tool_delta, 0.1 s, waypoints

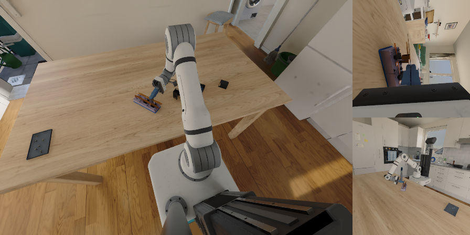R -150 570 478, -49 22 -84, -11 -98 -19, 1. Base. Camera 1397, 0 86 51, 100 0 0

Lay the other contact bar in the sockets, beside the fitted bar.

R500495501500500500503
